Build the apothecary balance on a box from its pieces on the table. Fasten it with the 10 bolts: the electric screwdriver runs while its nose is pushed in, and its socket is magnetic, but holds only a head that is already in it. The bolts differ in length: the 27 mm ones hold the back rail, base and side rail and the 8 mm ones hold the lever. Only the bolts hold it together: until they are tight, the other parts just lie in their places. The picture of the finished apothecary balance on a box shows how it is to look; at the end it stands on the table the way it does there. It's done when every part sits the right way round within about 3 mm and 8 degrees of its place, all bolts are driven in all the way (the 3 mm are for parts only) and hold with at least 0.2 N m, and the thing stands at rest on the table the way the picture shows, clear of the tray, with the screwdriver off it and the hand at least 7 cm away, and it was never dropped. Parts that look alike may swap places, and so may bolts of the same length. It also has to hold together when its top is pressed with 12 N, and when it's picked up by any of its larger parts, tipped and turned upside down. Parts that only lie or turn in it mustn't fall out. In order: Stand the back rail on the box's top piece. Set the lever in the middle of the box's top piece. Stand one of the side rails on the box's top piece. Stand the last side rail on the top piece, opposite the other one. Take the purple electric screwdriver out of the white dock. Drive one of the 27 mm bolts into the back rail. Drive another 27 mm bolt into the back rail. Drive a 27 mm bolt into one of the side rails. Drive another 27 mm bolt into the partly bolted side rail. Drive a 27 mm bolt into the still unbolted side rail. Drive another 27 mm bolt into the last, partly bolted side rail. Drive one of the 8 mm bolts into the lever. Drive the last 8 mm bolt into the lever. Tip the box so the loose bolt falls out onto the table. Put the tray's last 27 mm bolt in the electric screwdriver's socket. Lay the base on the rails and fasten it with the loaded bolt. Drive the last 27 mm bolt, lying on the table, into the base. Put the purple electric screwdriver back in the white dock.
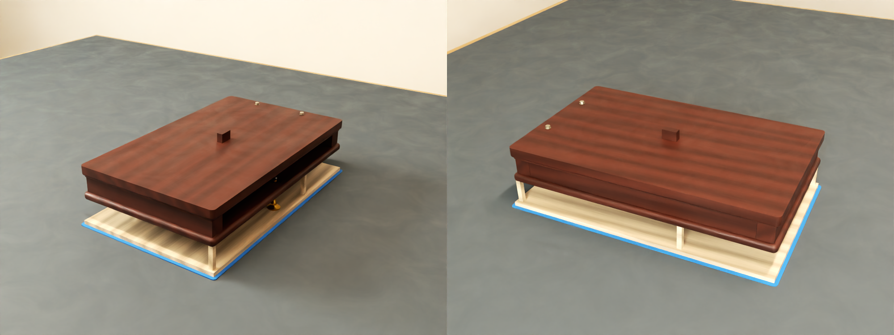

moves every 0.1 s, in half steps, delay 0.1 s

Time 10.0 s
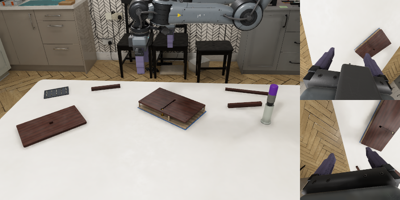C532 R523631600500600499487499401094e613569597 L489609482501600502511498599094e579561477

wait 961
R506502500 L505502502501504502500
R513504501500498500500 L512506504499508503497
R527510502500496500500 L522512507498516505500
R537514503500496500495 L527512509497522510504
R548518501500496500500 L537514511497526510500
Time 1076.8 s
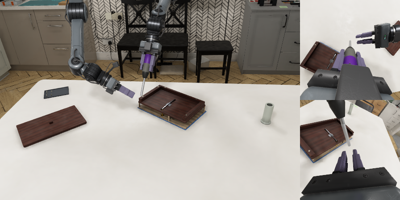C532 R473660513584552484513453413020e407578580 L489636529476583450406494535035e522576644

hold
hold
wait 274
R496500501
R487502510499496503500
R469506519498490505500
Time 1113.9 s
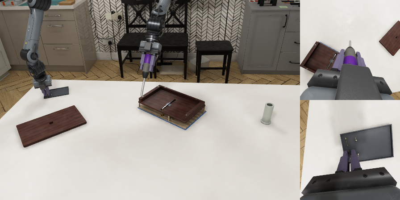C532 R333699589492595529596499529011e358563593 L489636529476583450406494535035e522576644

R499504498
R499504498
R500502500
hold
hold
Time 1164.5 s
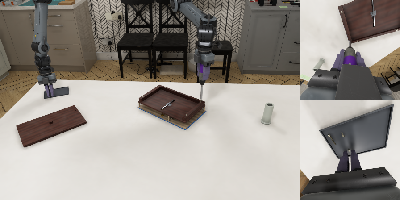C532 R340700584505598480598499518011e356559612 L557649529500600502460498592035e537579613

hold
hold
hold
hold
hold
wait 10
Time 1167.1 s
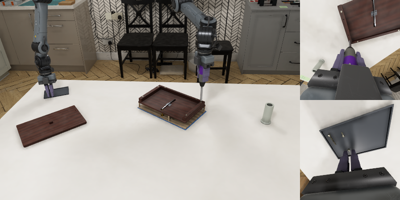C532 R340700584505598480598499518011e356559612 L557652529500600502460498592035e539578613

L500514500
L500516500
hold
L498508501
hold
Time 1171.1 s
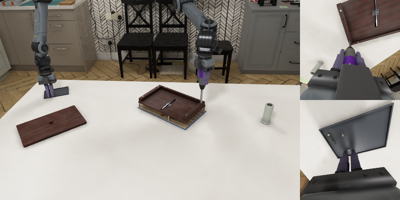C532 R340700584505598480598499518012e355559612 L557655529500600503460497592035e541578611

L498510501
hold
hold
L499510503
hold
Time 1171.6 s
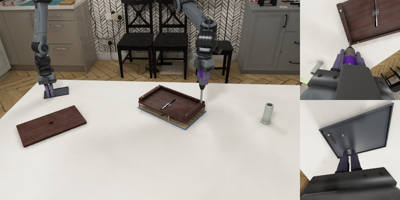C532 R340700584505598480598499518012e355559612 L557655529500600503460497592035e541578611

hold
L498510501
hold
L498512501
hold
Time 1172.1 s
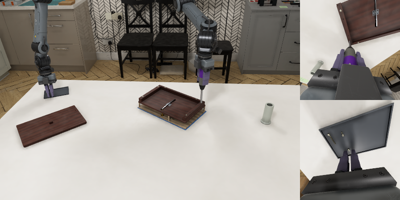C532 R340700584505598480598499518011e355559612 L557655529500600503460497592035e541578611

hold
L499510503
hold
hold
hold
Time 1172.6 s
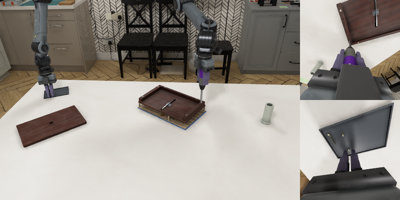C532 R340700584505598480598499518011e355559612 L557655529500600503460497592035e541578611

hold
L498510501
hold
hold
hold
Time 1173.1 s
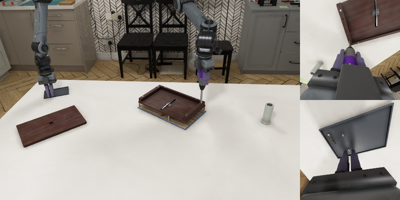C532 R340700584505598480598499518012e355559612 L557656529500600503460497592035e541578611

hold
hold
hold
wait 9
R499498498
R499496498
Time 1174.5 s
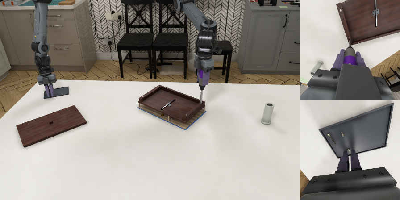C532 R340700584505598480598499518011e355559612 L557656529500600503460497592035e541578611

R497490499
R497484499
R496480501
R498478501
R498480501e479478506
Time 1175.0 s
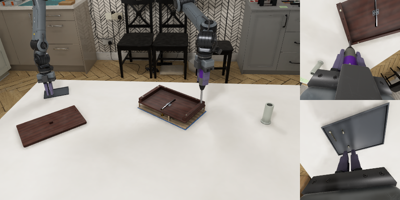C532 R340696584505598480598499518011e352555614 L557656529500600504460497592035e541578611

R502486499
hold
R500498500
hold
L498510501
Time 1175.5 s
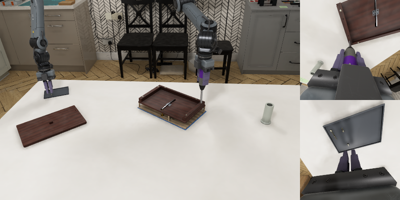C532 R341694584505598480598499518011e349552615 L557656529500600503460497592035e541578611

R497500499
hold
hold
hold
hold
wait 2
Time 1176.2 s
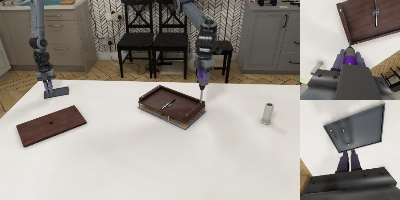C532 R340694583505598479598499518011e349552615 L557656529500600504460497592035e541578611

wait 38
R498502501
R498508501
R498516501
R498522501
R499520503
R501516502
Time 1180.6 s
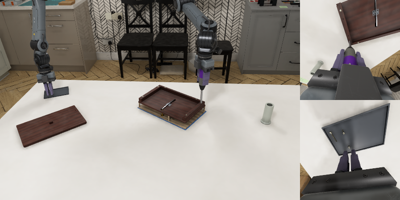C532 R340698584505598479598499518011e352555613 L557656529500600504460497592035e541578611

R498512501
R497508499
hold
hold
hold
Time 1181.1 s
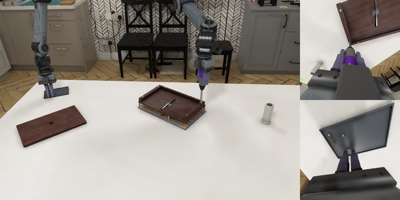C532 R340700584505598479598499518011e355558611 L557656529500600504460497592035e541578611

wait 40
R499500498
hold
R498500501500500500488
hold
hold
hold
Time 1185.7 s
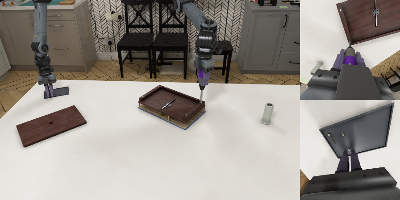C532 R340700584505598479598499518011e355558611 L557656529500600504460497592035e541578611

hold
hold
hold
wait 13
R499498498
R499494498
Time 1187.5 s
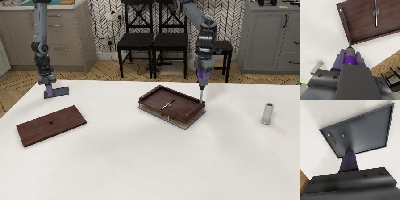C532 R340700584505598479598499518001e355558611 L557656529500600504460497592035e541578611

R499486498
R507478495502504499500
R516474492503506497500
R531472481506512493500
R547472471507518491500
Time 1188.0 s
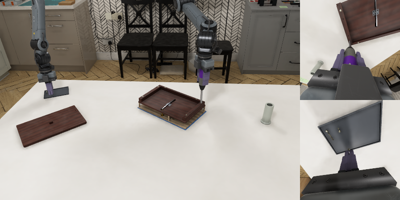C532 R343695583506598481599497515001e351554614 L557656529500600504460497592035e541578611

R564474460510522487500
R576476453511526485500
R584478450512528482500
R588480455512528482500
R585480458513526484500
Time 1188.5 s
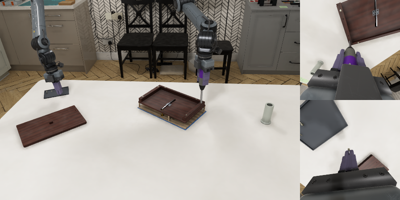C532 R363688571516598489598483490001e349552614 L557656529500600504460497592035e541578611

R581478460513526484500
R580478456513528484500
R581482455513528484500e522526481
R582484451513528484500
R582484447513528484500
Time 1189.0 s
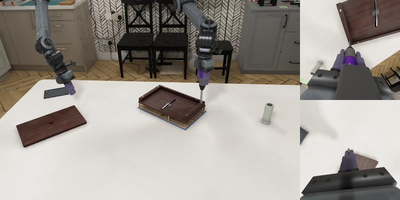C532 R386683559528596495588472462001e354558611 L557656529500600504460497592035e541578611

R585486448511528485500
R584486450511528483500
R585482454512528482500
R584478452513528484500
R584476452513526484500
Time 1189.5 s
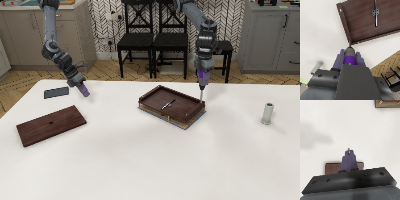C532 R410678545542591496569466436001e365567605 L557656529500600504460497592035e541578611

R584476452513526484500
R581478449513528484500
R579480450511528485500
R571482457510524487500
R563482465510522487500
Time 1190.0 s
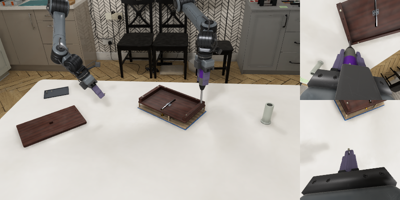C532 R433672532554584494544466417001e379574598 L557656529500600504460497592035e541578611

R545486472507516491500
R528492483504510494500
R513496490
hold
hold
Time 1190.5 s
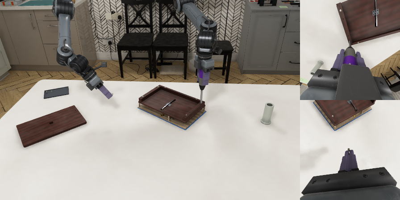C532 R443670526558581492533468411001e386577594 L557656529500600504460497592035e541578611

hold
hold
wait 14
Le520496503
hold
hold
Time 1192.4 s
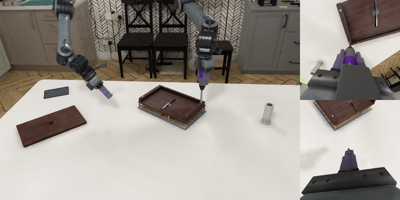C532 R443670526558581492533468411001e386577594 L558656529499600503460497592035e542578611

hold
hold
hold
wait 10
L498506501
L496500500
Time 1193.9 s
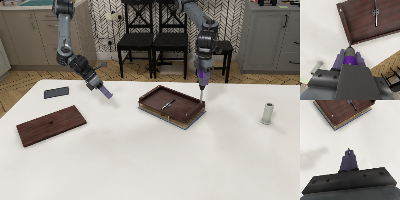C532 R443670526558581492533468411001e386576594 L557656529500600503460497592035e543578611

L495490498
L492480497
L492474497
L495472498
L496480500
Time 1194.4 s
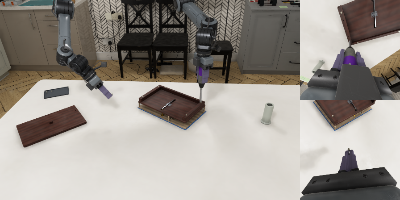C532 R443670526558581492533468411001e386577594 L556652529500600502460498592035e541578612

L497486499
R500500500
hold
L500498500
hold
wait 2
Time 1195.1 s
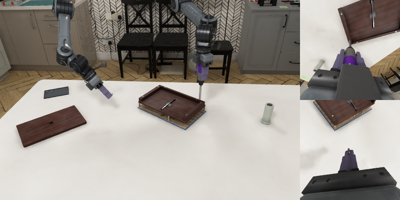C532 R443670526558581492533468411001e386576594 L556649529500600502460498592035e539578612

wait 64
L500498500
L496494501498500501500
L488490502498502501500
L471488503494504502500
L453486505491506505500
L434486513490510506500
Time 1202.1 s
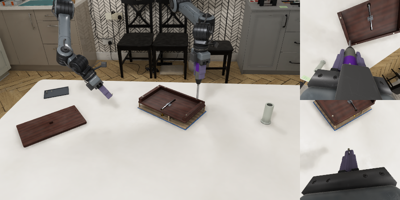C532 R443670526558581492533468411001e386576594 L551647529499600499462500593035e537579614

L420486514488512507500
L410488516484512508500
L408490517484512508500
L410492516485514510500
L410492511485514510500
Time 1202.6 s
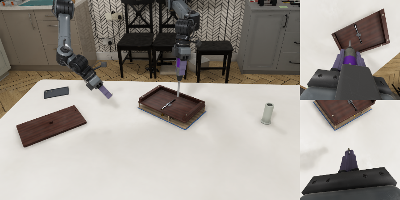C532 R443670526558581492533468411001e386576594 L528644534491599486472511596035e531579627

L408488512484514508500
L406484513484514508500e519494538
L406484517483512511500
L405484520483512511500
L407484519484514508500
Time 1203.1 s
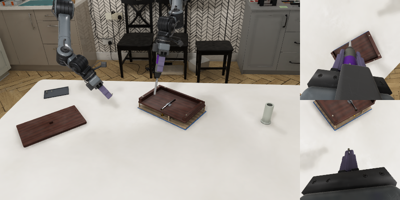C532 R443670526558581492533468411001e386577594 L502640538479594473483524596035e536578637

L409484514484514508500e521494509
L407484510482514509500
L406488511485514510500
L410490511484512508500
L413490513484512508500e492504495
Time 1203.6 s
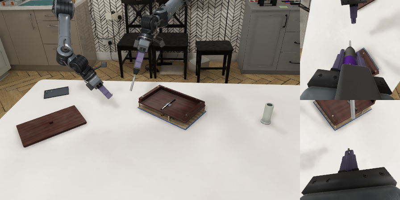C532 R443670526558581492533468411001e386576594 L476637542468587463493537593035e542576639

L425498510488510507500
L439506504491508505500
L463508497494506502500
L479508495496502501500
L489506498
